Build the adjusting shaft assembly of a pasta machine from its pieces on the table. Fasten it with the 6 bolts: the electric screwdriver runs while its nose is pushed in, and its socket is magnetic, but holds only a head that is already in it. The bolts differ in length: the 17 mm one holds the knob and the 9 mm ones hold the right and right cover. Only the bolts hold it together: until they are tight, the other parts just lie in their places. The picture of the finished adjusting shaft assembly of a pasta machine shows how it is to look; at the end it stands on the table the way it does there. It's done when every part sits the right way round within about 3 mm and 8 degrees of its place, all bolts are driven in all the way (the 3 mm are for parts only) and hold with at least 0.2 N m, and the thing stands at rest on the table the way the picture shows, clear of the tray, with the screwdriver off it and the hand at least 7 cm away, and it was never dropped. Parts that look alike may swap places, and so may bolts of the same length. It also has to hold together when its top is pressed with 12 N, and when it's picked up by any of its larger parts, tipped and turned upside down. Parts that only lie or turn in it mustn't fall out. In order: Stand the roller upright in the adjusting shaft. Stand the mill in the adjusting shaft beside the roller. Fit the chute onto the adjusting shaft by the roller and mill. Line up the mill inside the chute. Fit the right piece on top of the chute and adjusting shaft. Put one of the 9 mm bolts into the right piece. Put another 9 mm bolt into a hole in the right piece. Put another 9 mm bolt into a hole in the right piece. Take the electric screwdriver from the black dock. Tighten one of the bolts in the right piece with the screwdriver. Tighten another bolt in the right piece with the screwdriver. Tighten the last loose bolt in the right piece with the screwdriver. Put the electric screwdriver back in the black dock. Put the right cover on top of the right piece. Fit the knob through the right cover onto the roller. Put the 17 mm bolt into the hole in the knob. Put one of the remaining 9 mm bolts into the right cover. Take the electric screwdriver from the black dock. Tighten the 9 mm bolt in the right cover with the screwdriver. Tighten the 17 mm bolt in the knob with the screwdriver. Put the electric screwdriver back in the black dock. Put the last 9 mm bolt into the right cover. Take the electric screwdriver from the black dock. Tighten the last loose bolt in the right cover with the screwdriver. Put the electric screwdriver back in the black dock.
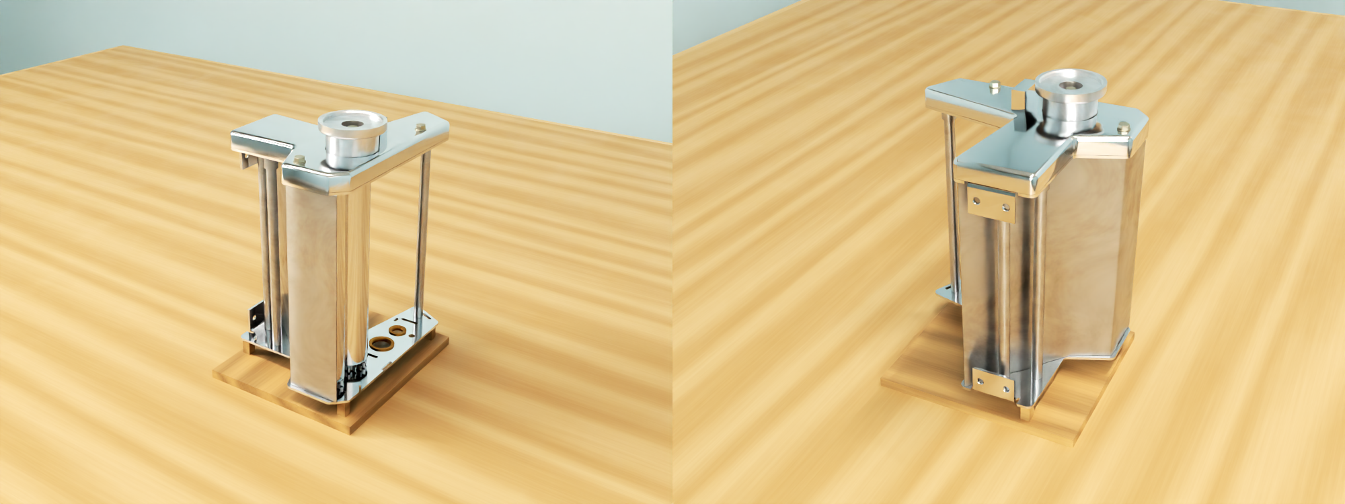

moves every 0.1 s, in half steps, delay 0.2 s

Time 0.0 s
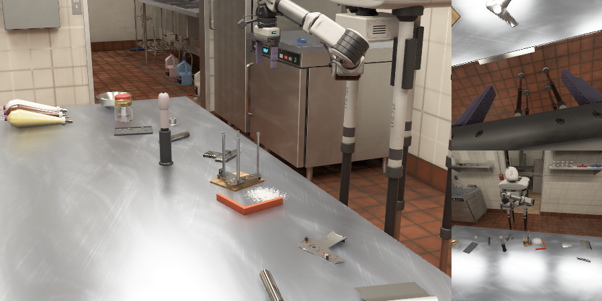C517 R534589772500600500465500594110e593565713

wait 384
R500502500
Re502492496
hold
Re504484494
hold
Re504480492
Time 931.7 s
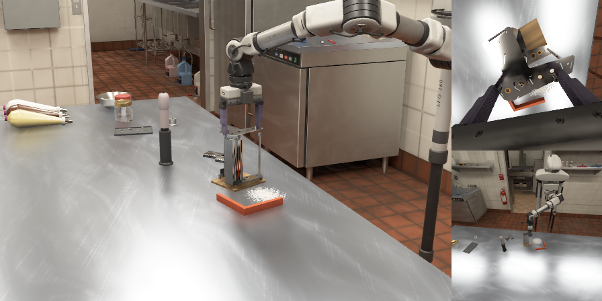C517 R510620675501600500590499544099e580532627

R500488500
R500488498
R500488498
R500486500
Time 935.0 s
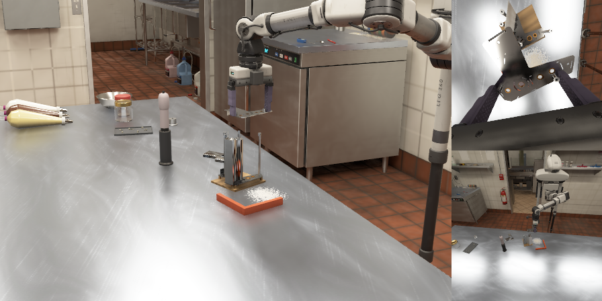C517 R517604661500600501590500544099e592528613

R549500400502502502500
R551502400502502502500
R547500400504500502500
R545498400504500502500
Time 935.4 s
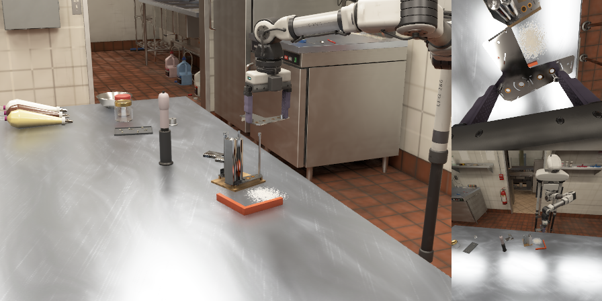C517 R528604640498600503590501544099e608531598

R545504404504500504500
R545512408
R543526413502500502500
R539544417504500502500
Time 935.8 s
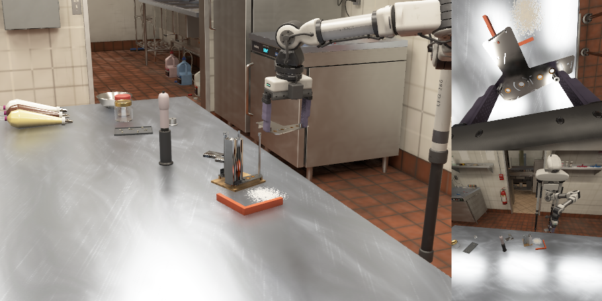C517 R538604619496600506590502543099e626532589

R534566431504500504500
R526586449e533556479
R521598463502502502500
R515602469502502504500
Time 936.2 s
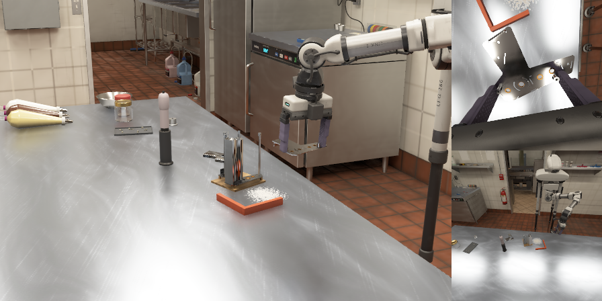C517 R546613602493599509590502543099e638538584

R513602474
R513602476502500502500
R511598478502500502500
R509592478
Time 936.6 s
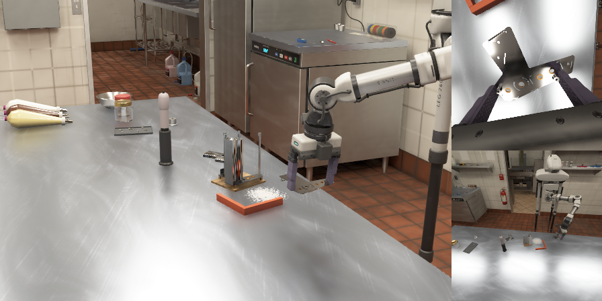C517 R550635595492599510590503543099e641551581

R505574484500500502500
R502554494
R500530500
R500510500
